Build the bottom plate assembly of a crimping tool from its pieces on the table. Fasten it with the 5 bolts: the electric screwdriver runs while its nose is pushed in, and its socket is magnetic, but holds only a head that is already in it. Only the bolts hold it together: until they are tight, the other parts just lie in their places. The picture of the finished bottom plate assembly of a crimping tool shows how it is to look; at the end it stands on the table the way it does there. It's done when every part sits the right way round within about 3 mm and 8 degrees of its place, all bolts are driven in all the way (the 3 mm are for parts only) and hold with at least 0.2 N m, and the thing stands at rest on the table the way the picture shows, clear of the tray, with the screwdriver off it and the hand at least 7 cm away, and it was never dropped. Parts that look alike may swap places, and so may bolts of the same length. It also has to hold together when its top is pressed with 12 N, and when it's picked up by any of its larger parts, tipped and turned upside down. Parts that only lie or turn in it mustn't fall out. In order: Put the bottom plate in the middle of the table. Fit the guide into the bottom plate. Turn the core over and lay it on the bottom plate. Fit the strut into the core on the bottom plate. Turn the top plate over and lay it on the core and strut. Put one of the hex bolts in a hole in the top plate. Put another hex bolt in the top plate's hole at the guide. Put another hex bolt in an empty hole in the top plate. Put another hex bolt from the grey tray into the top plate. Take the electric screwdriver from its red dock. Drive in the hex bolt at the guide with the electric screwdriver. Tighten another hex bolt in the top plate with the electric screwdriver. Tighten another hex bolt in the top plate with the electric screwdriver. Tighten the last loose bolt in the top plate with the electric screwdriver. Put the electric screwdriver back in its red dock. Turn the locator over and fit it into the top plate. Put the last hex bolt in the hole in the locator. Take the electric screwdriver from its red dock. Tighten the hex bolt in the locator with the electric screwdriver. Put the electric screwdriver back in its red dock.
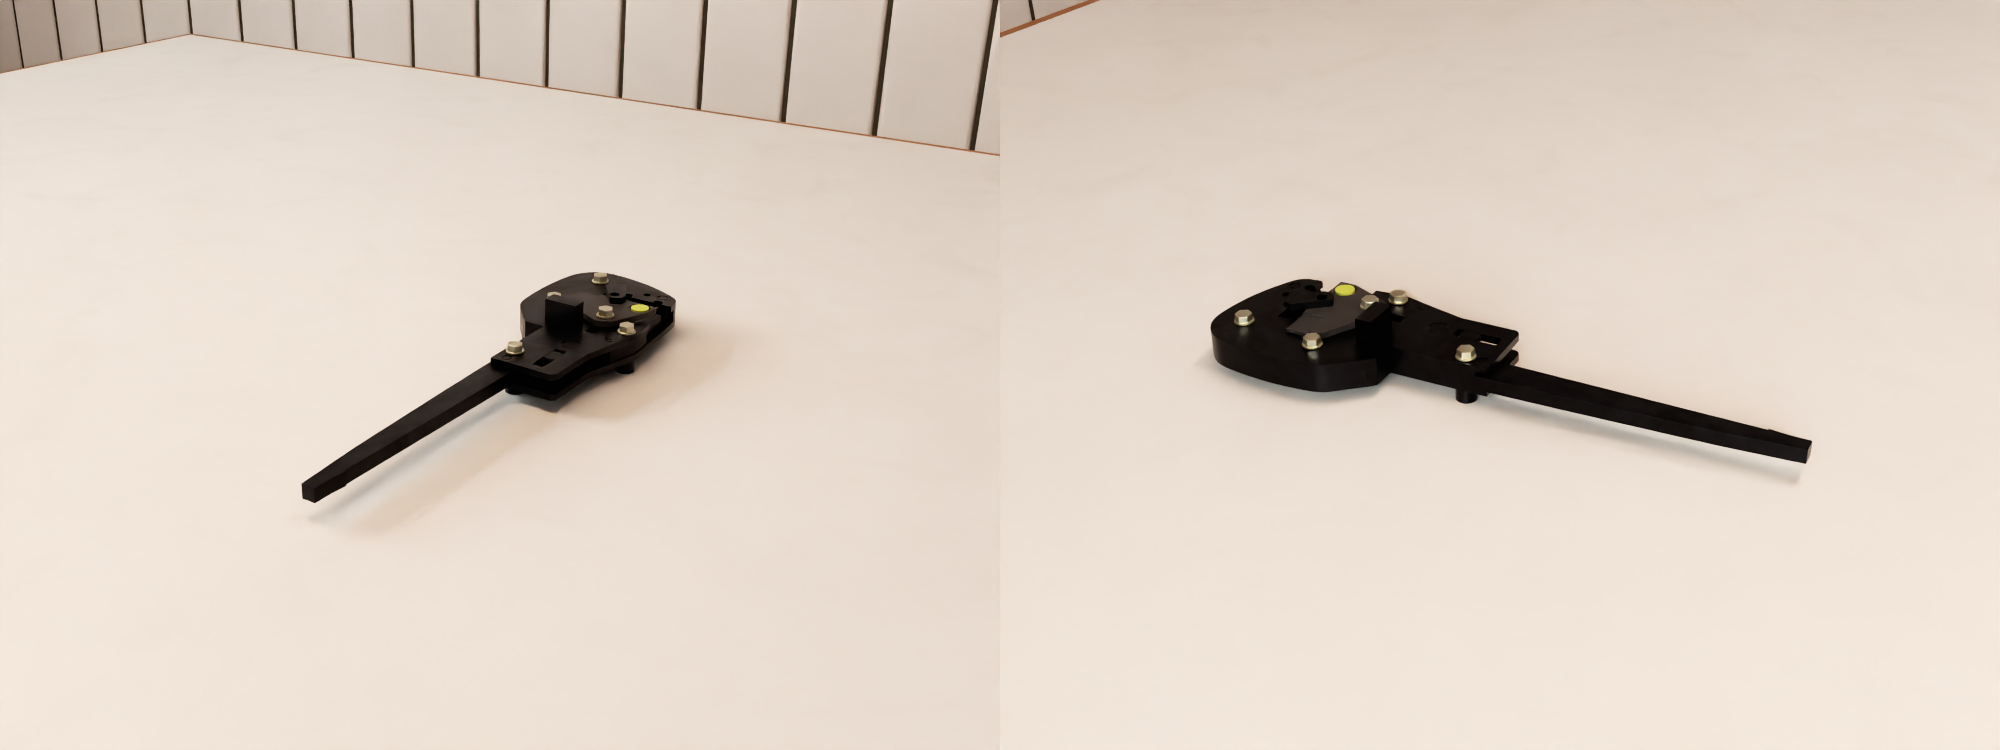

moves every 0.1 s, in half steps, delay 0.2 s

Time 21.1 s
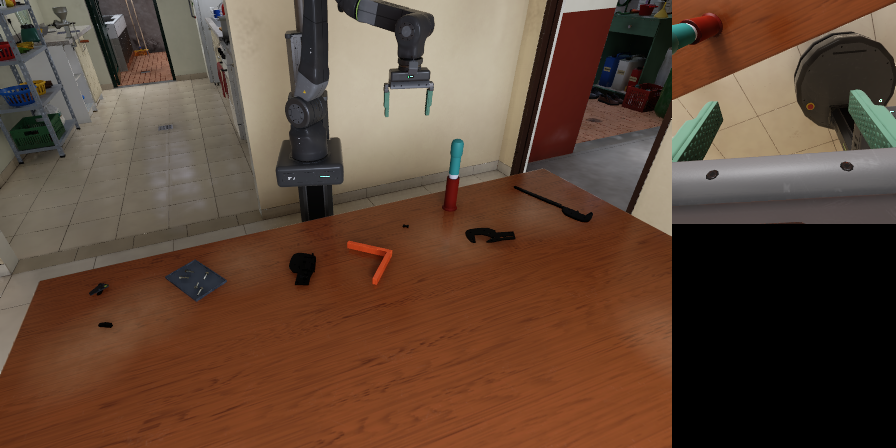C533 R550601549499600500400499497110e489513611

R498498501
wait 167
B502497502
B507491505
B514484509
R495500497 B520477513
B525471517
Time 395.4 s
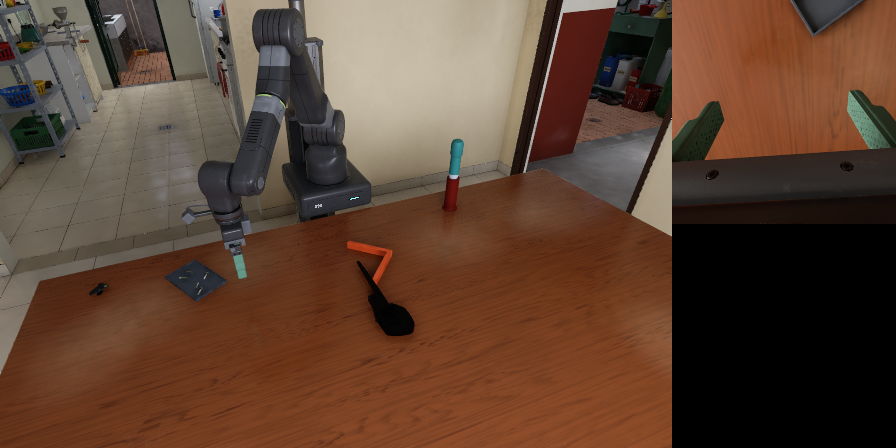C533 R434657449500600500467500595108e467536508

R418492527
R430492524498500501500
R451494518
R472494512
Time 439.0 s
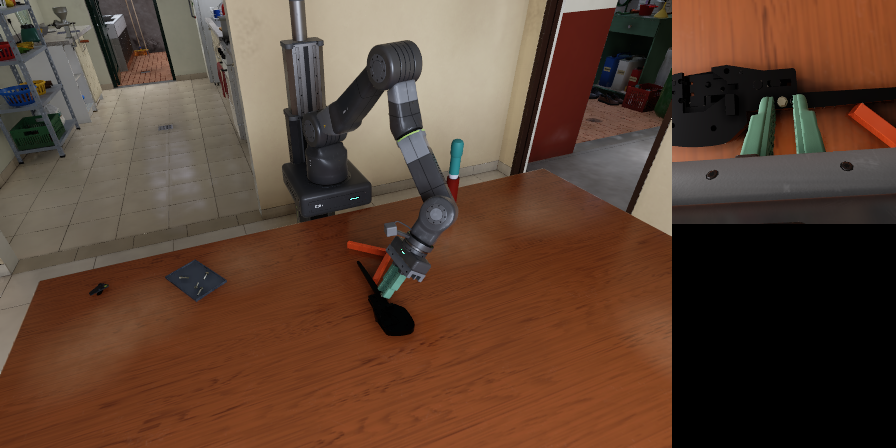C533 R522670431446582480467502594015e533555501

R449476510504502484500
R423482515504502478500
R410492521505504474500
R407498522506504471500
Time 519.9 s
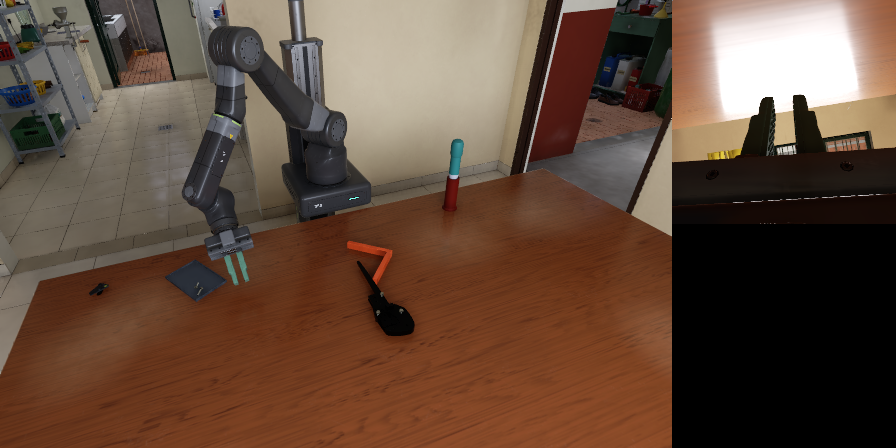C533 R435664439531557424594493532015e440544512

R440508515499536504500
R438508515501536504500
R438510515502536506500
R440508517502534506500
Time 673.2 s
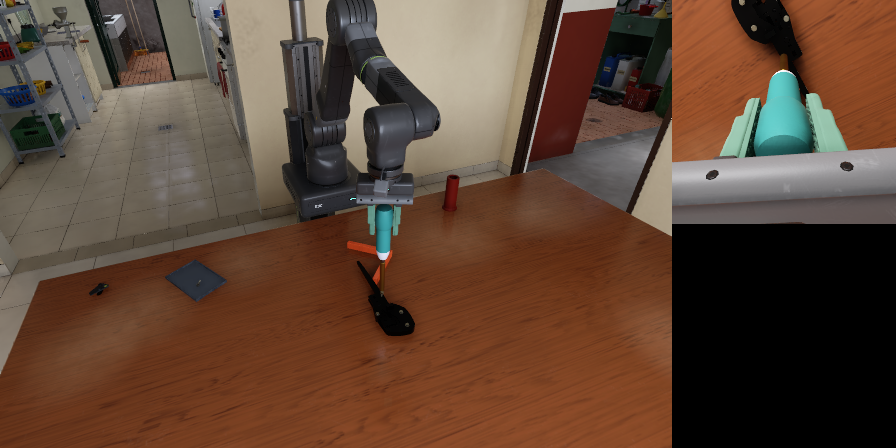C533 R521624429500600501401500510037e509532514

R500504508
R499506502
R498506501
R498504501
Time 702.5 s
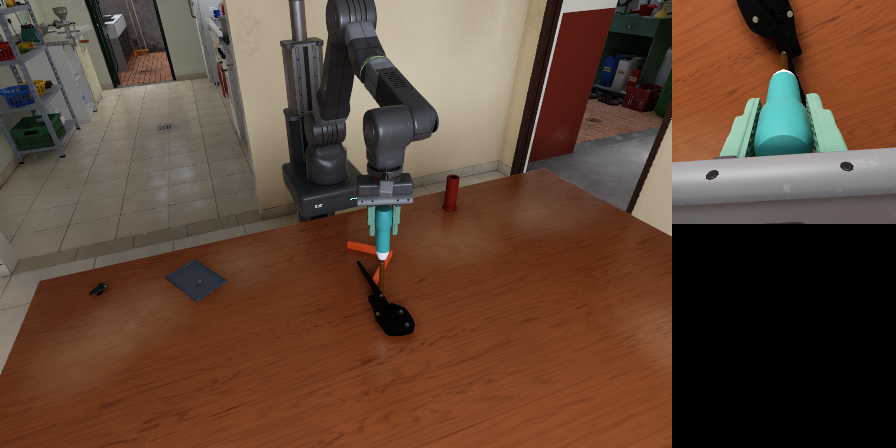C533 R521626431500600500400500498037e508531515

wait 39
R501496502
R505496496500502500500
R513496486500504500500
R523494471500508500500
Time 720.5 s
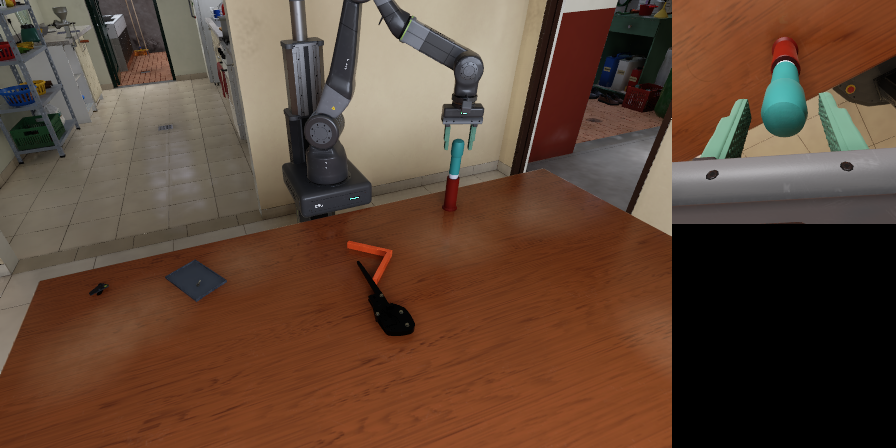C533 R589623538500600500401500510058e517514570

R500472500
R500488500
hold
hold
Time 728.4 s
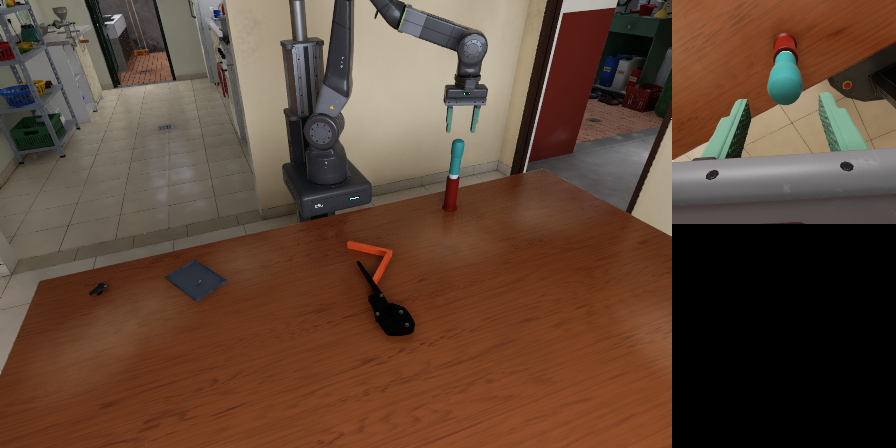C533 R589612538500600500401500510058e512513571

B501460500
B501450500
B501444500
B501441500
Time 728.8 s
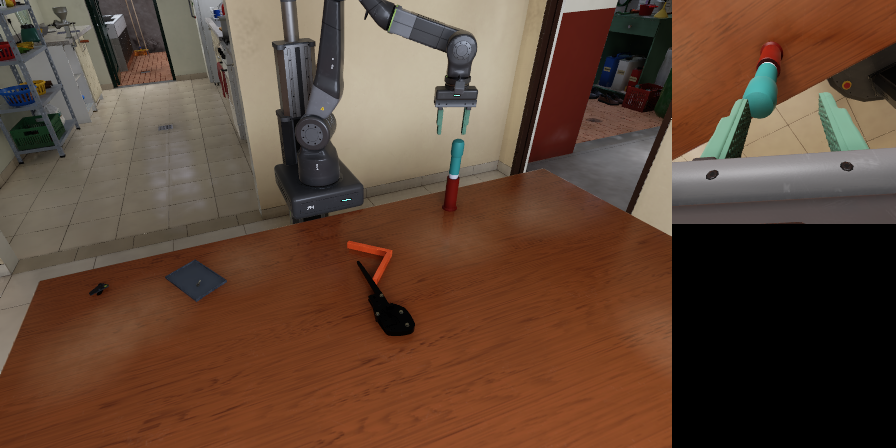C533 R579612534500600500401500510058e501513567

B501442500
B500447500
B500454500
B500464500
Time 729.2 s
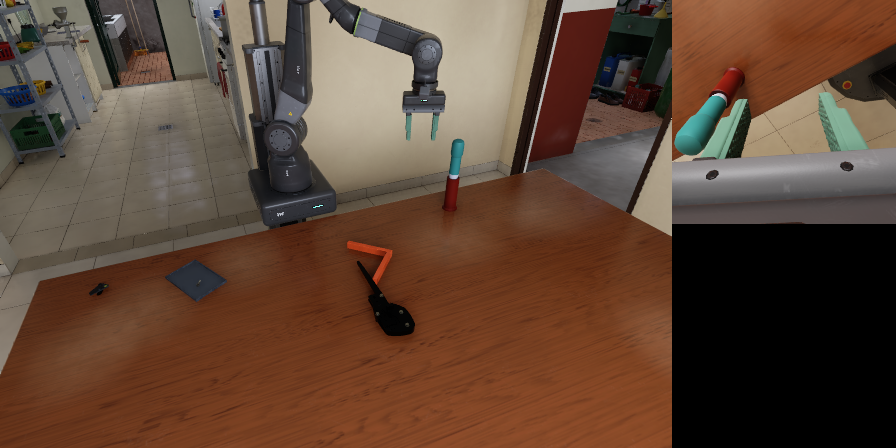C533 R554612525500600500401500511058e478513558

B501477500
hold
hold
hold
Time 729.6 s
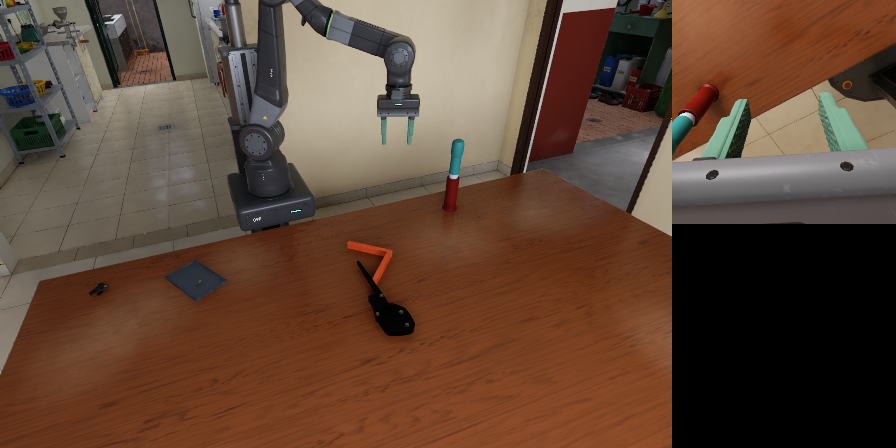C533 R539612520500600500401500510058e462513553

hold
hold
hold
hold
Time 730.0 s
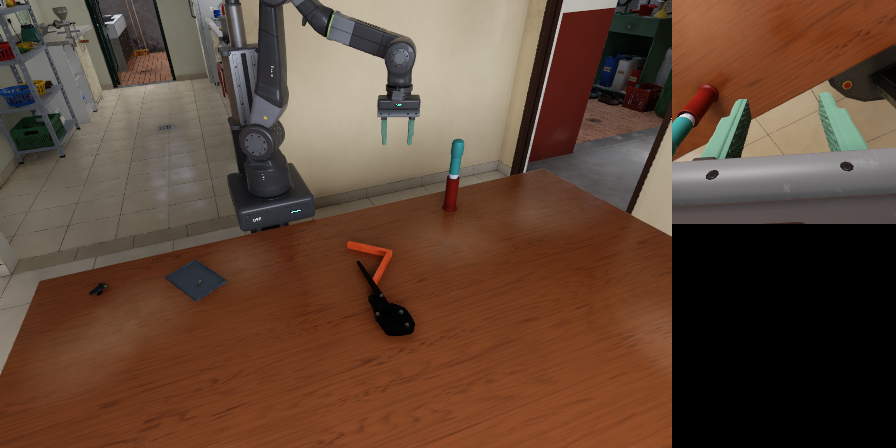C533 R540612520500600500401500510058e463513553

hold
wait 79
R489500497
R477504494500498500500
R459510487500496500500
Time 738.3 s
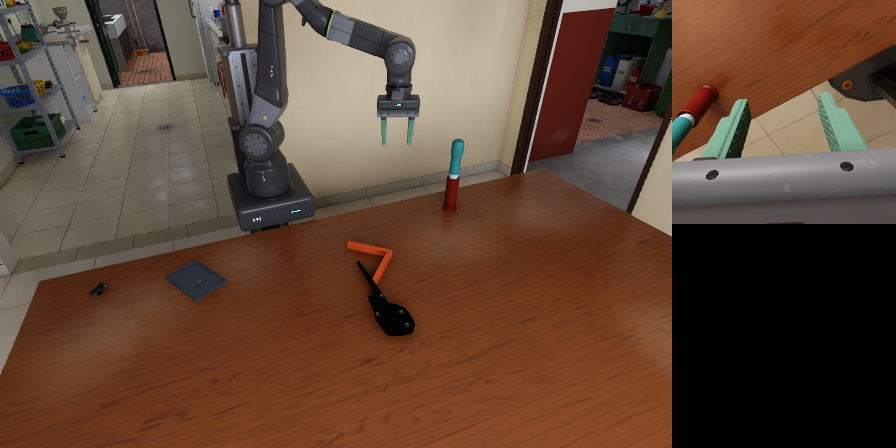C533 R539612520500600500401500510058e462513553

R441514481500492500500
R423518476500490500500
R413522471500490500500
R406522470500490500500
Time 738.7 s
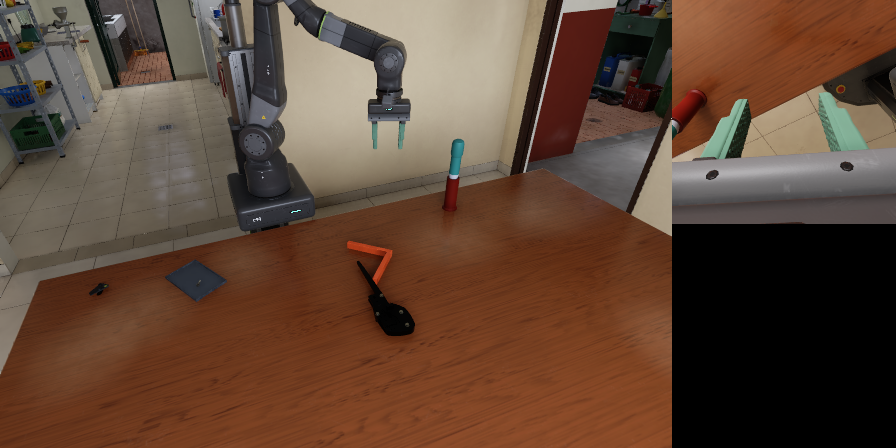C533 R531614517500600500400500507058e457512553

R406520470500490500504
R406520468498490501500
R405520466498490501500
R405520465501490502500
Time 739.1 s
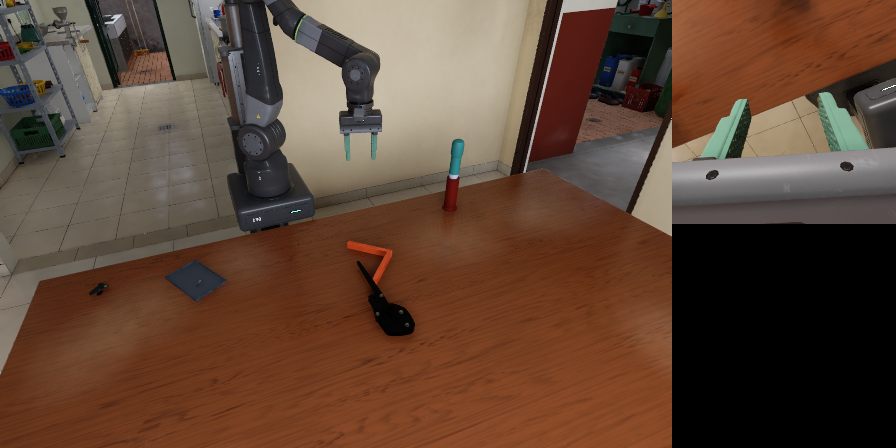C533 R511619511500600501400500499058e447510554

R405522465501490502500
R406524468498490501500
R406524470498488501500
R408522470499488502503
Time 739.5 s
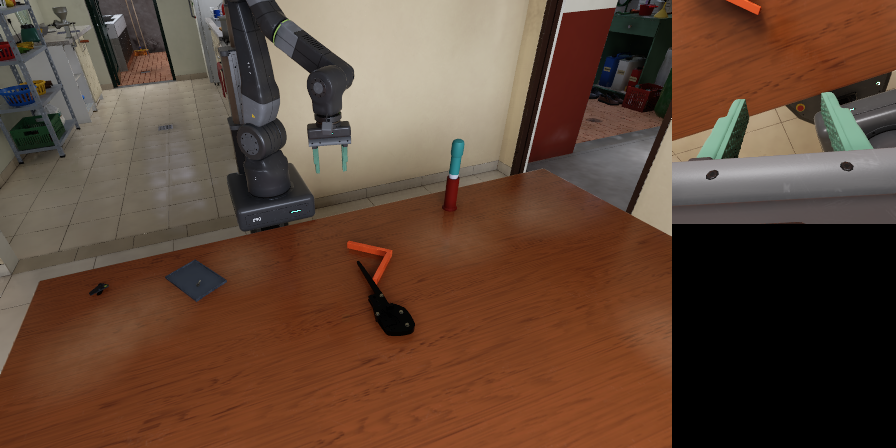C533 R490624503501600501400501491062e439510556

R410524469499490502500
R410526469499490502500
R406526468499490502496
R406524468499490502500
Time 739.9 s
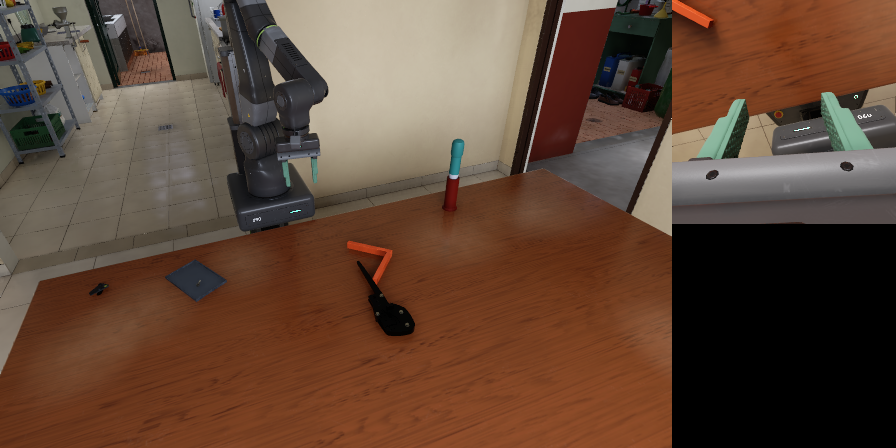C533 R470629497501600501402501483066e437510558

R408524470499490502500
R412524469499488502508
R412524467499488502500
R410524469501490502500
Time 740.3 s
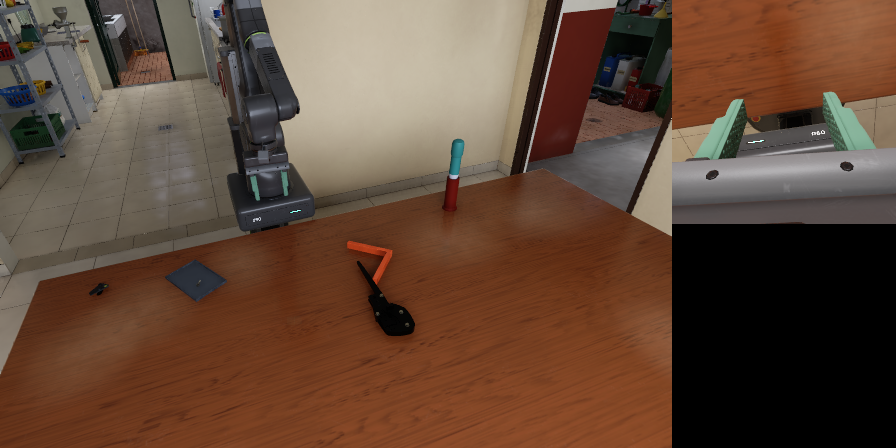C533 R449635490501600501403501475065e439510553

R408524470501490502503
R406524470499490502500
R406524470499490502500
R406524468499490502500
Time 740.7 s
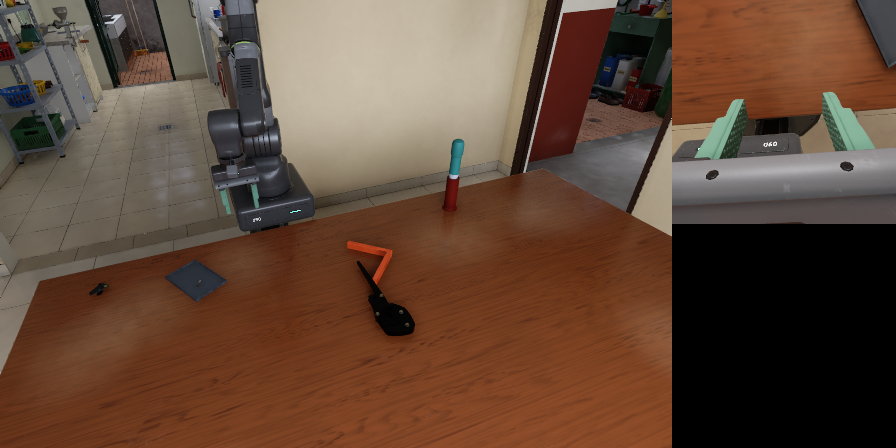C533 R430640484502600501406502467065e439511541

R405522466499488502500
R406520468501488502500
R408522468501490502500
R408524468499490502500
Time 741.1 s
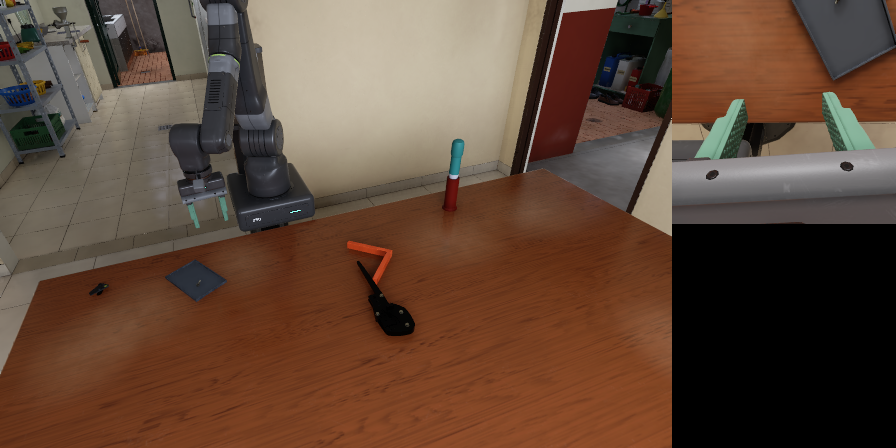C533 R409646477502600501409502459065e433514528

R406522468499490502504
R405522466501490502500
R405524465501490502500
R407524466499488502500
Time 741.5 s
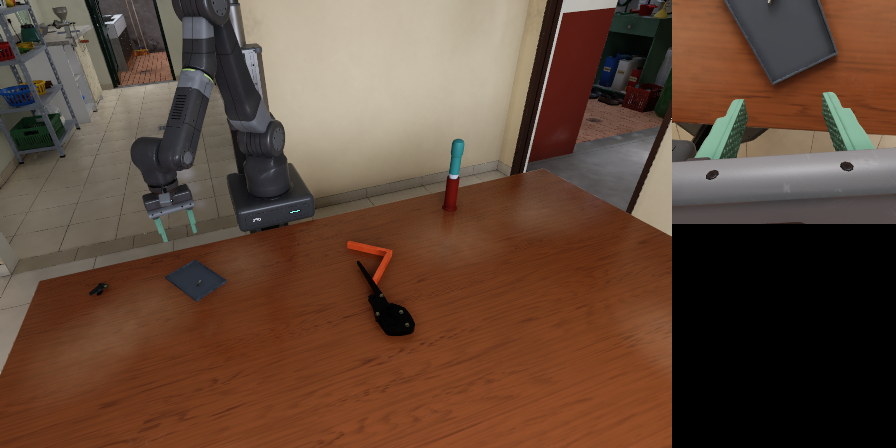C533 R389651471502600501412502452065e422519516

R412524469499488502497
R413522471500490500500
R412520469500490500500
R410522469499490502500
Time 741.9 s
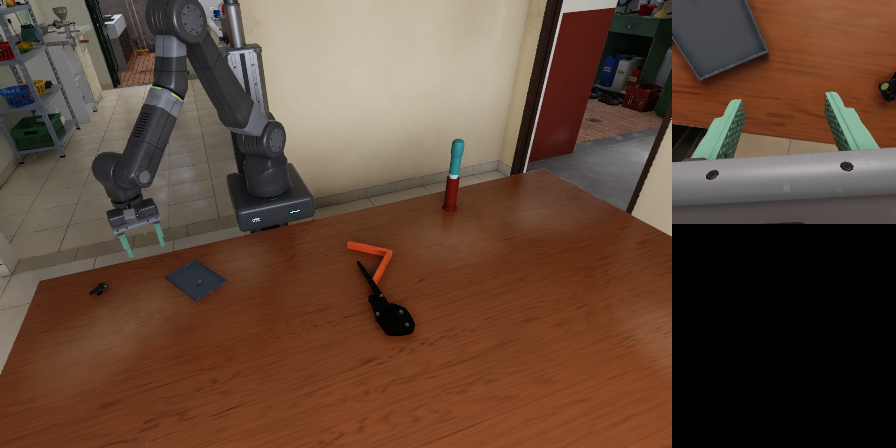C533 R368657463501600501417502445069e409527506

R411524471499490502500
R416522474501490502500
R427516477501492502500
R448510484498494501500
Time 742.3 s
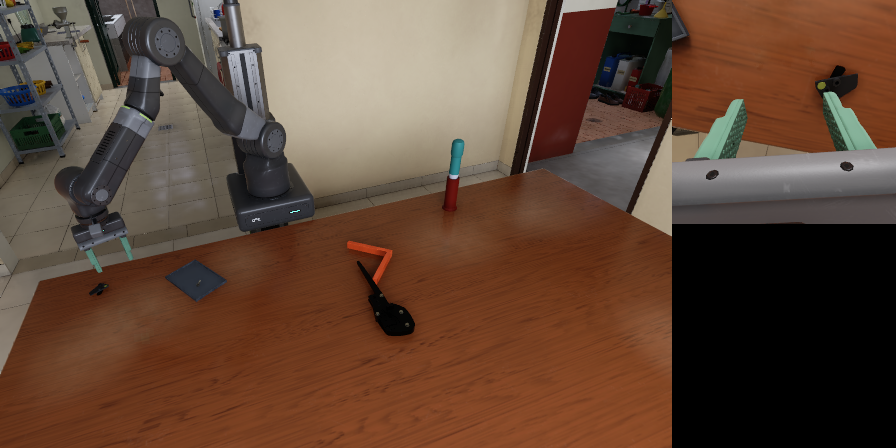C533 R348662456502600501421502438066e396537498

R468506490
R486504496
hold
R501498502
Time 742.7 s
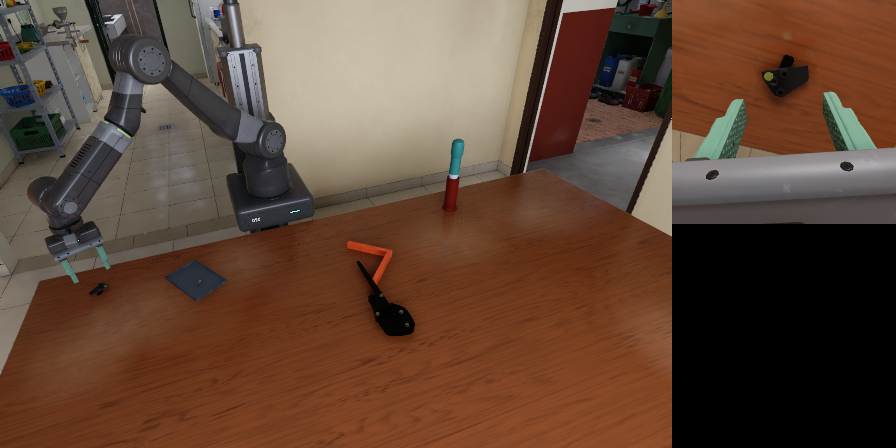C533 R335665452502600501424502435066e389544495

hold
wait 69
R501498502502498501500
R500500500505498505500
R502502499509500510500
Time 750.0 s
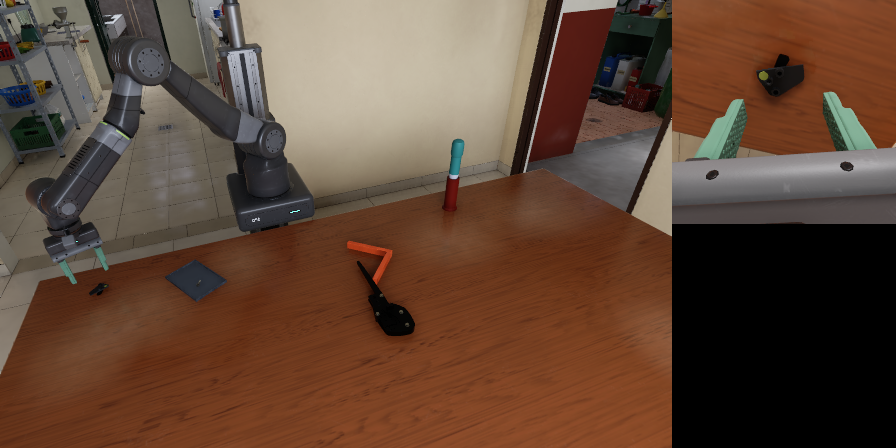C533 R335665452501600501424501435066e388545495

R502504501515500515500
R502506501519500517500
R502508501524500520500
R502508501527498523500
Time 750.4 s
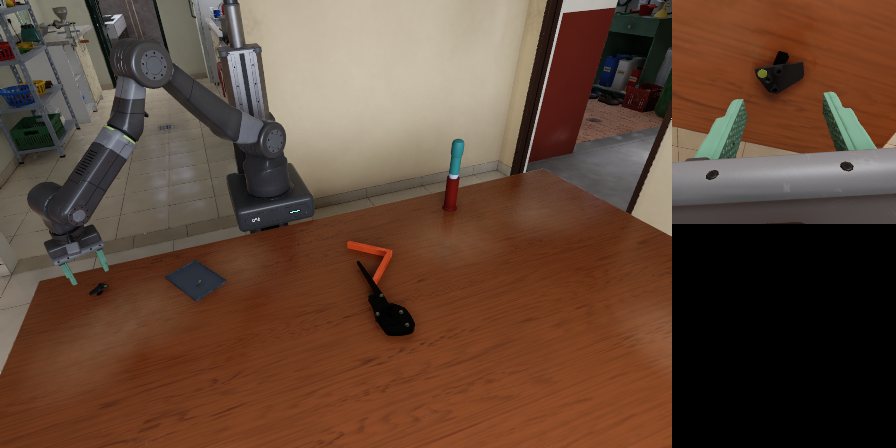C533 R335666452493599510425501434066e390546492

R502504499525498524500
R504504501525498524500
R504504499525498524500
R504504499525500524500
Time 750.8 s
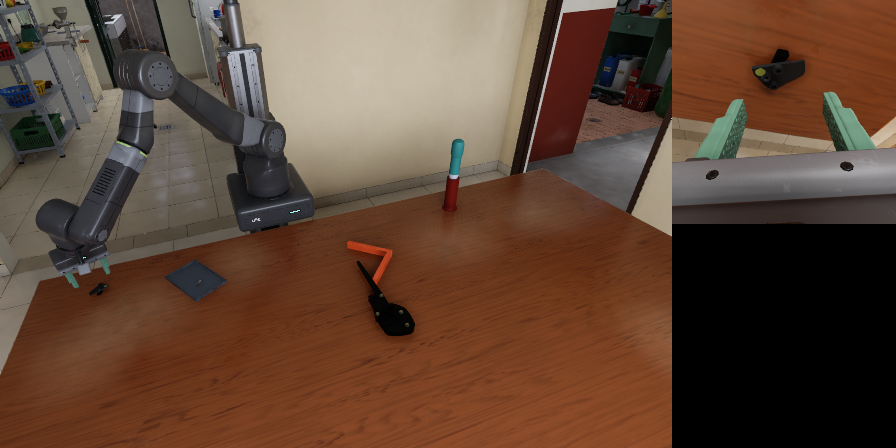C533 R335668451476593529425501434066e394550485

R502502499525500524500
R504502499525498522500
R504502501522498519500
R502500501516500514500
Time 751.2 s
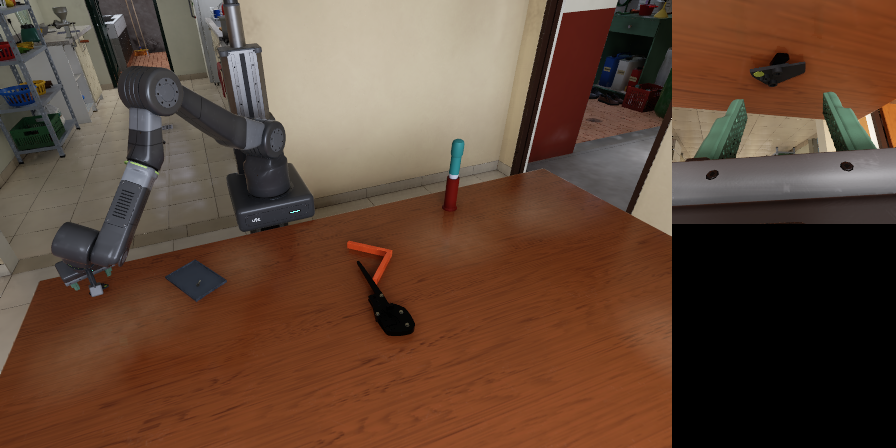C533 R336669451460579546425501433066e398557477

R502500501509500510500
R502500501505500505500
hold
hold
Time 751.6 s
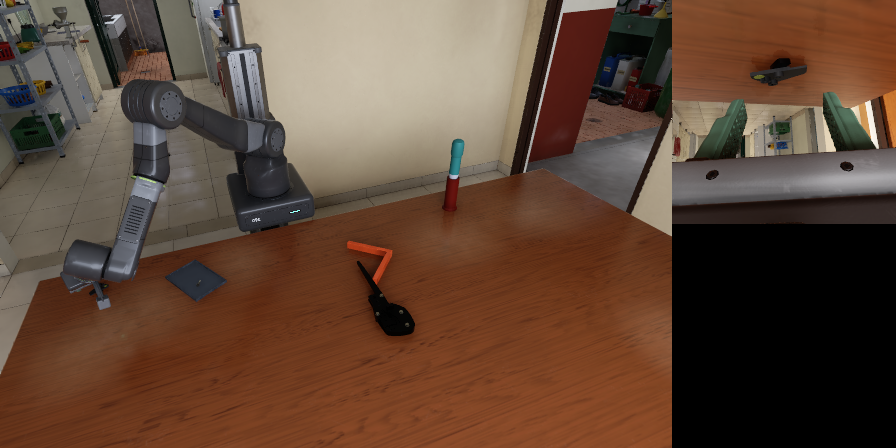C533 R336669451452569554426501433066e400563472

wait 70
R501502504
R501508504498500501500
R503510503
R502508501
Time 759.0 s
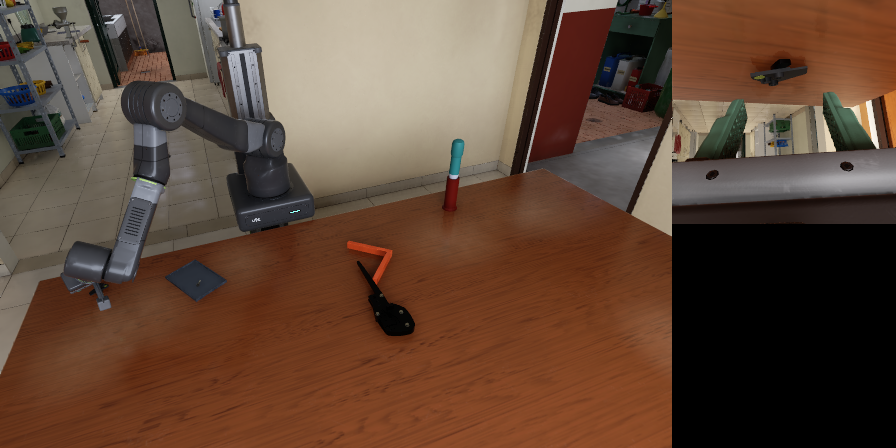C533 R336670451453569554426502433066e400564472

R502508501
R501510502
R501510502
R501508502
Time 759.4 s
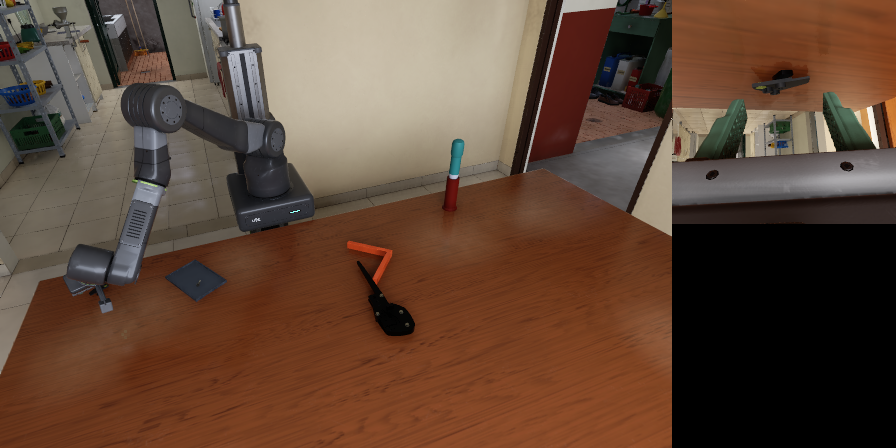C533 R336672451452569554426501433066e400565471

R502506501
R502506501
hold
R501502502
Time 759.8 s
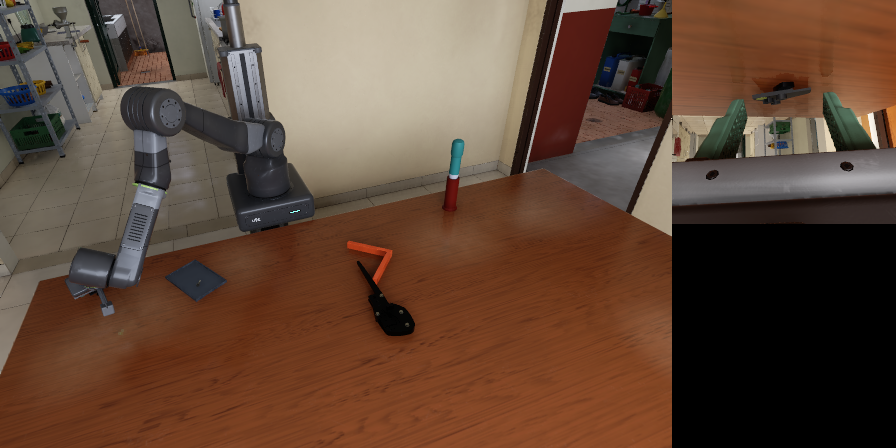C533 R336674451452569554426501433066e399566470

R501502502
R501502502
R501502502
R501502502
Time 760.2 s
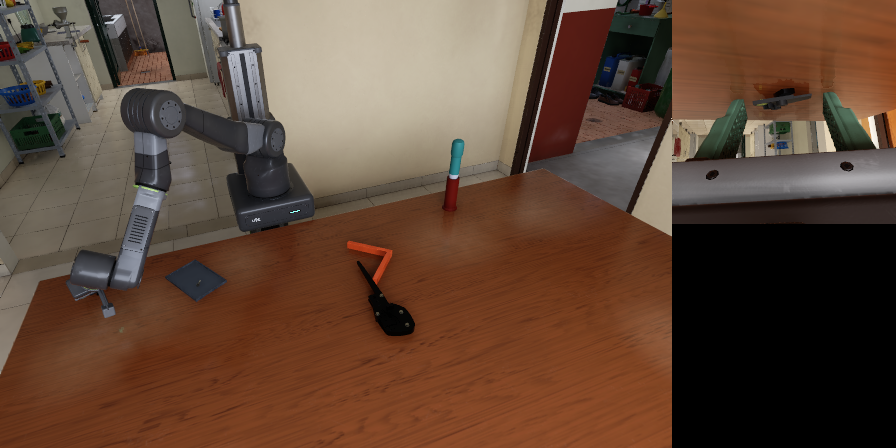C533 R337676451452569554426501433066e399567470

R501498502
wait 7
R501498504500502500497
hold
R501498502
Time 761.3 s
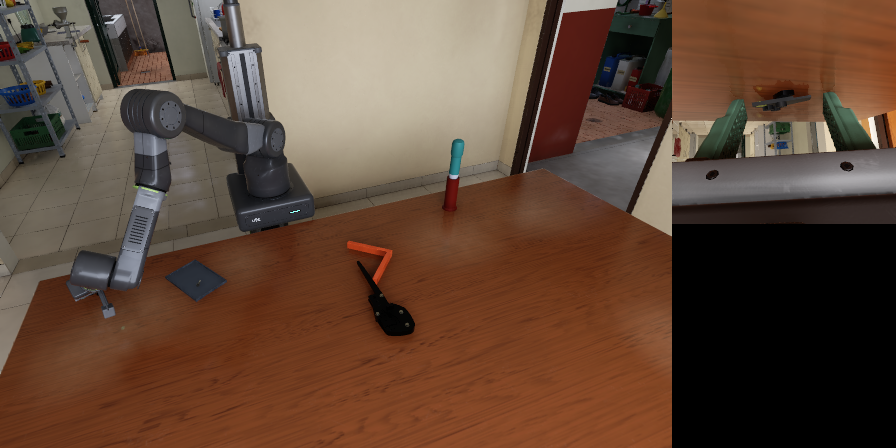C533 R336676451452569554425501433066e399567470

hold
hold
R501498502500498500497
hold
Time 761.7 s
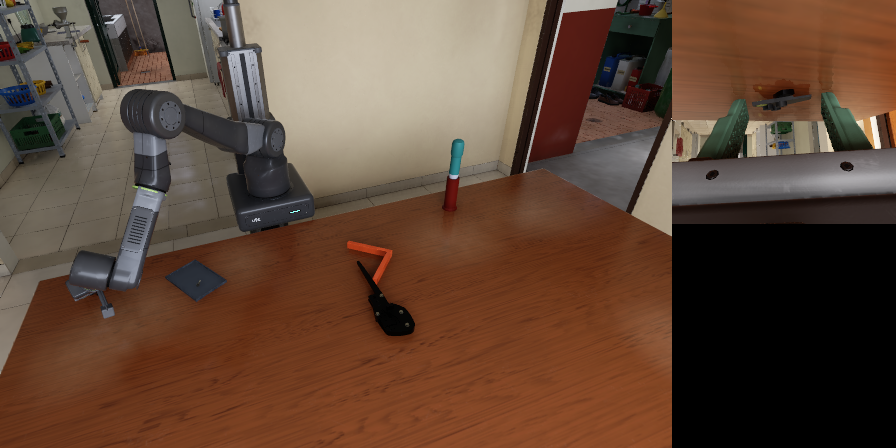C533 R336676451453569555425501434063e399568470

R501498502498500501497
hold
R501498502500500500497
hold
